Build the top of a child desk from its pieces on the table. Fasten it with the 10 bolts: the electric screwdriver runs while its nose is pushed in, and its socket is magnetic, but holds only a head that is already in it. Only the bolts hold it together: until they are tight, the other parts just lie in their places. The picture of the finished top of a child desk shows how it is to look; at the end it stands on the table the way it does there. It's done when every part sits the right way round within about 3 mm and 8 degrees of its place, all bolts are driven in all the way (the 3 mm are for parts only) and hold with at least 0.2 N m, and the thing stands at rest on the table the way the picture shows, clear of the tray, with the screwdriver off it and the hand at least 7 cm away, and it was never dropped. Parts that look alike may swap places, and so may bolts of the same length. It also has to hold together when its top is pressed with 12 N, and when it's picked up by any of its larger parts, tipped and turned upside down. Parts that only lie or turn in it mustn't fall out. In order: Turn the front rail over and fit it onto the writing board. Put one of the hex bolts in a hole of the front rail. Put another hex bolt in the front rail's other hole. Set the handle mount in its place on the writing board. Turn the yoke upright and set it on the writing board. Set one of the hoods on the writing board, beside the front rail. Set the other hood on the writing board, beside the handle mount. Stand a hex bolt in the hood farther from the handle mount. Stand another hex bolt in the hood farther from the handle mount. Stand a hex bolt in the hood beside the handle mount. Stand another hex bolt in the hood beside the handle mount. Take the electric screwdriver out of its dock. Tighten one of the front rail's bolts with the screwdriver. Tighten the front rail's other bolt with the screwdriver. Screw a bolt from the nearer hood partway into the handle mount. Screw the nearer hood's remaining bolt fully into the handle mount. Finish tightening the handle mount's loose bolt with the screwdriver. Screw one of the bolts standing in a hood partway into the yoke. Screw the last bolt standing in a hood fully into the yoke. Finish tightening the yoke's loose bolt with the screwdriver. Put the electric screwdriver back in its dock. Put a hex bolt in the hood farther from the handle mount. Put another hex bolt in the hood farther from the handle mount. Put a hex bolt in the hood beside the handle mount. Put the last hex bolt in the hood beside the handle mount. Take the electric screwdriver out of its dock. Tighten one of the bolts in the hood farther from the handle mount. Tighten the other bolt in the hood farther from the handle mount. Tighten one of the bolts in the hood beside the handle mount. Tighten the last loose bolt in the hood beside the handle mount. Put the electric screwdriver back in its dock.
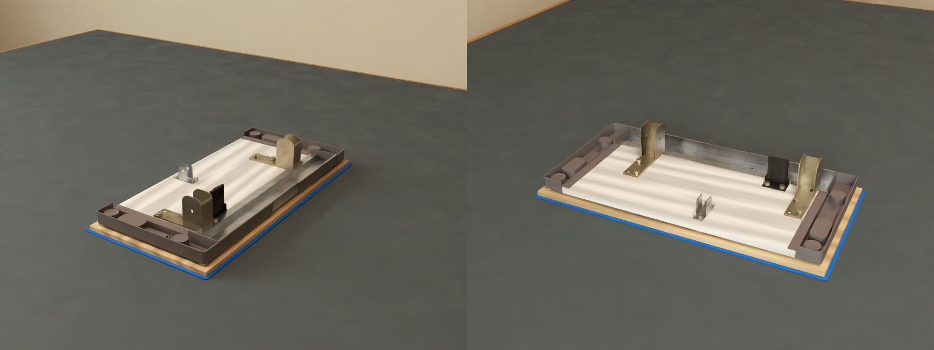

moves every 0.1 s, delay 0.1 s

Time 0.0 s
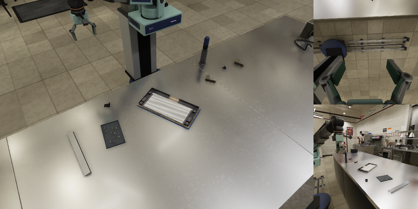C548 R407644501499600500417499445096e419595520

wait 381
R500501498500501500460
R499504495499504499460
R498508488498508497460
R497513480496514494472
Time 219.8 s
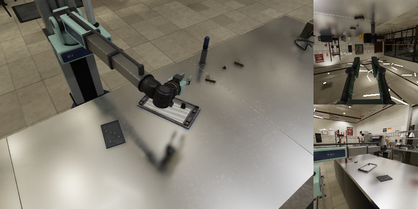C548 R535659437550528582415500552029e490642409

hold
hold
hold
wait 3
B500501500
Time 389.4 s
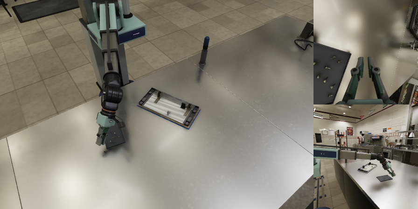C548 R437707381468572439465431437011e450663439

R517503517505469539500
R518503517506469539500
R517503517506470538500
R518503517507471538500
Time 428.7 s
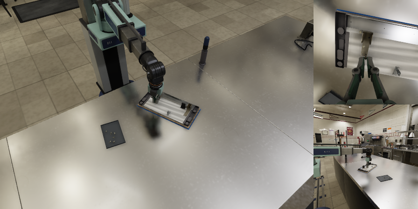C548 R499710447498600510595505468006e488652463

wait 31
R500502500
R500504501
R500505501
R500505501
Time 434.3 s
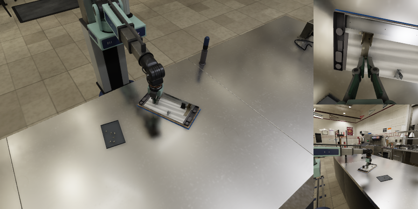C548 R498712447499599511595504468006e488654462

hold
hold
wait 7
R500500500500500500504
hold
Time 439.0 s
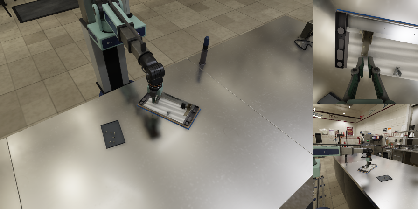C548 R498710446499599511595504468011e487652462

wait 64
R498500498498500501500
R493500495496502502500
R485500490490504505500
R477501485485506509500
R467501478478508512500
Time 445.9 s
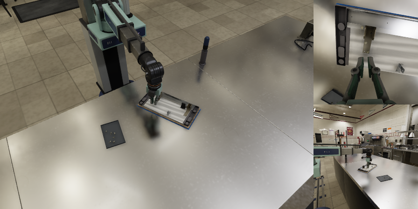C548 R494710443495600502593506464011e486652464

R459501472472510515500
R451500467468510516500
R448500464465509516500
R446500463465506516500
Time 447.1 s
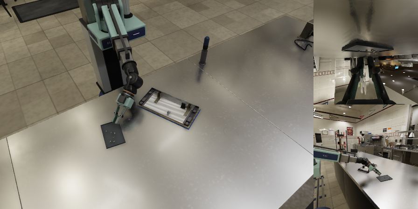C548 R444711410459547422588500453011e460678477

R474509483490496505500
R483509489494497503500
R491508494
R496506498
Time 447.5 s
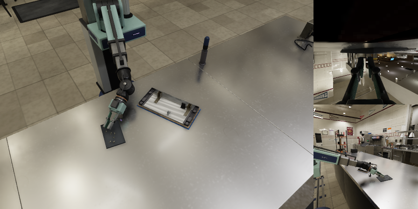C548 R437714405461537416590500457011e453684476

hold
hold
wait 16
R499501499500502500500
R498502498499505500500
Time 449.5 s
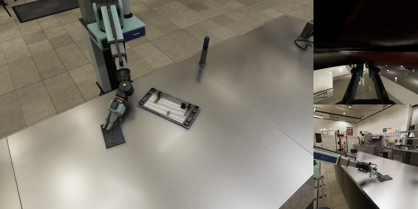C548 R437714405460537416590500457011e453685475

R498503498
R498504498
R499504498
R499505498500501500500
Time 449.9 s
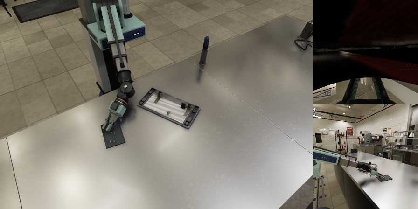C548 R436716405457537417589499454011e454687474

R499504498
R499503498
R499503498
hold
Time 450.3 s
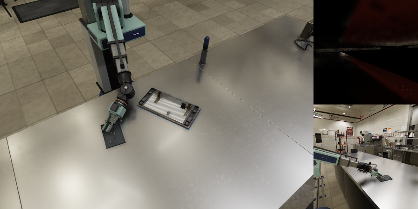C548 R436717404456537418588499453011e455688473

hold
R500500500
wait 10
R501500501
hold
hold
hold
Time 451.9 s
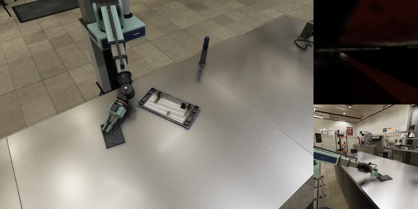C548 R436717404456537418588499453011e455688473

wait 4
R500500500500500500496
hold
hold
hold
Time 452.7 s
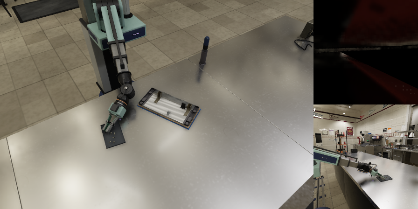C548 R436717404456537418588499453006e455688473

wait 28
R501499500
R501496500
R505492501501500500500
R510486503501501499500
R520481505502501497500
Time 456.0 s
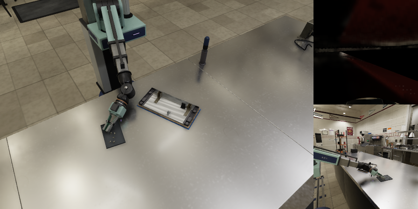C548 R438715404456537418588499453006e456686473

R529477506503501496500
R538476508506502494500
R546476510508502493500
R553479512510502492500
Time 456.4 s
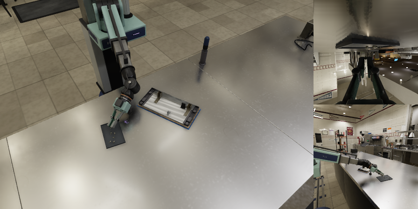C548 R447708406457543421587497451006e465675474

R558483513512501492500
R561489513515500492500
R563494513517499491500
R564497513519498491500
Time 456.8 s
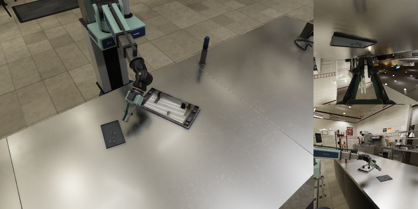C548 R466702411460558429586496449006e480664473

R564499514520498491500
R564500515521496491500
R564501515523495491500
R564502516524494491500
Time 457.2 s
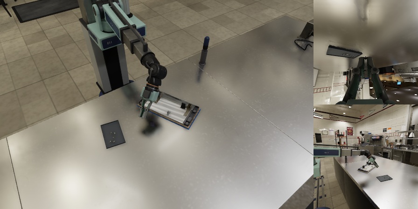C548 R488702416469576443587499451006e494655468

R564502515525493491500
R564503515526491490500
R563504515527490490500
R563506514527489490500
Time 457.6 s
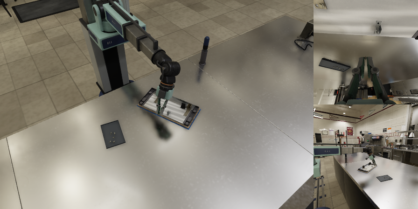C548 R509703421482592466591503459006e508649460

R561508513527488490500
R556510512525488490500
R549511511522489491500
R540511510518491493500
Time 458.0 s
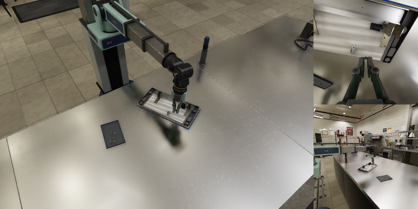C548 R529705426495600493596503473006e519649449

R530511508513493494500
R519509506509495496500
R510508504
R504506502
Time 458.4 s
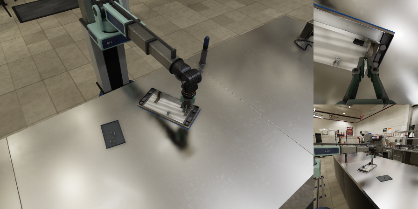C548 R539709428501600508598501481006e525651444

hold
hold
hold
hold
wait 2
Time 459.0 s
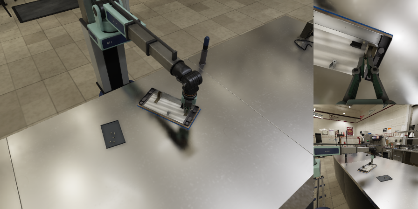C548 R540710429501600509598500482006e525652444

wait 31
R500502500
R499503500
R499504500
R499503500
hold
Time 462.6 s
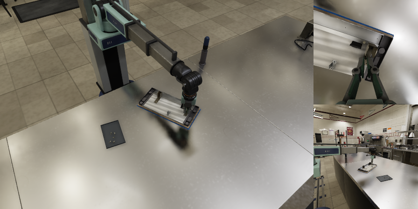C548 R540711429501600509598500482006e525653444

R500501500
hold
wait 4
R500500501500500499500
hold
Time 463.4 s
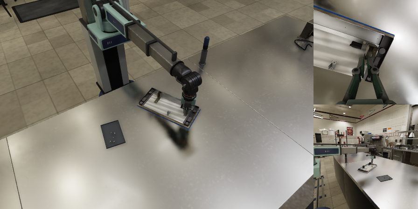C548 R540711429502600509598500482006e524653444

hold
R500500501500500499500
hold
hold
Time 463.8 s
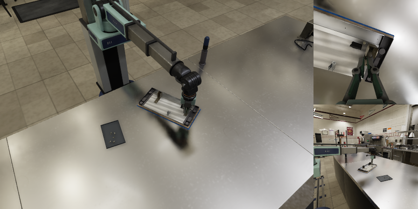C548 R540711429503600509598499482006e524653444

hold
hold
hold
hold
R500500499
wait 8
R500501500
R500503500
R500505500
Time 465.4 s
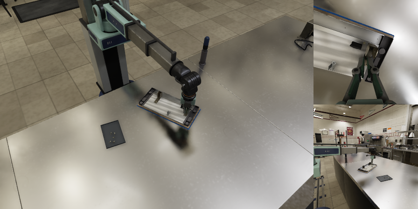C548 R540712429503600509598499482006e524654444

R500506500
hold
hold
hold
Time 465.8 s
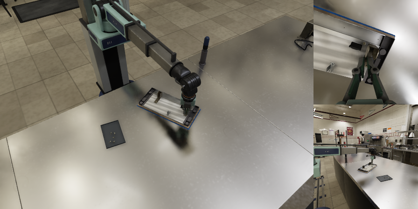C548 R540713429503600509598499482006e524655444

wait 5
R500500500500500500504
hold
hold
hold
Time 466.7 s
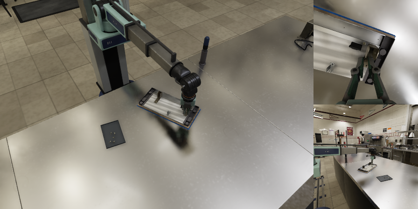C548 R540713429503600509598499482011e524655444

hold
R500499500
R500497499
R500494499
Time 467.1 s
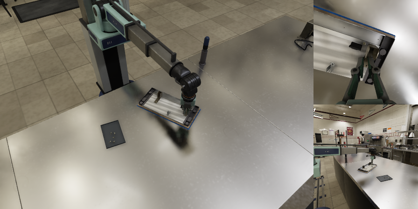C548 R540713429503600509598499482011e524655444

R500491498
R500491498
R500493498
R500496499
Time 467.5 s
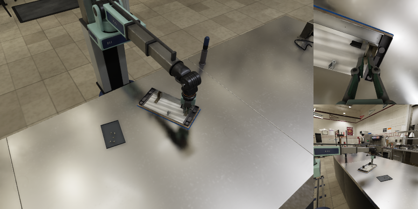C548 R540710428503600509598499482011e524652443

hold
hold
hold
hold
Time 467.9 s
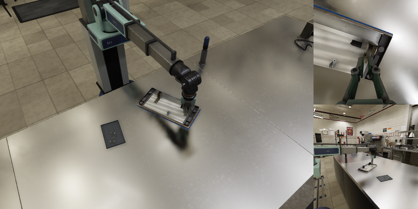C548 R540710428503600509598499482011e524652443

hold
hold
hold
hold
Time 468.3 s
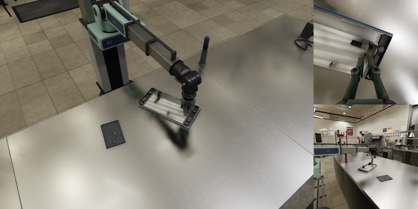C548 R540710428503600509598499482011e524652443

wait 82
R498499500499501500500
R494498499499505500500
R487497497499510501500
R478495495499518501500
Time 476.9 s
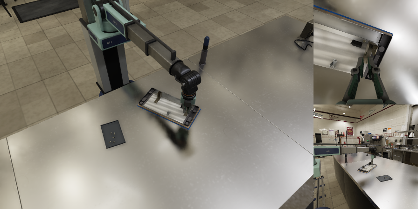C548 R538709428503600508597499477011e522652444

R469493493499525502500
R458490491499534502500
R449490488499541502500
R444490486499546502500
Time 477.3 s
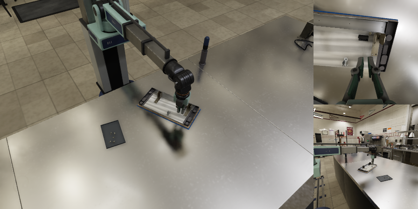C548 R528707426503600506587500450011e510649443

R441492485499549502500
R440494484499550502500
R439496485499550502500
R439498485500550502500
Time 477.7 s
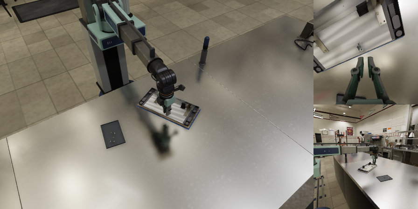C548 R508704421504600503546500411011e492647441

R439499485500550502500
R439500485500550502500
R439500486500550502500
R439501486500550502500
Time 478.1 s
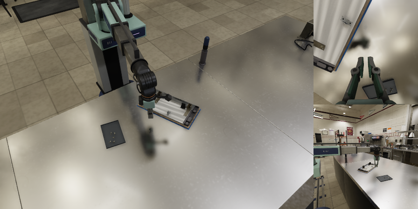C548 R487704416503600500489500401011e474647438

R439502486500551501500
R439505486500551501500
R440507486500550501500
R441510486501549501500
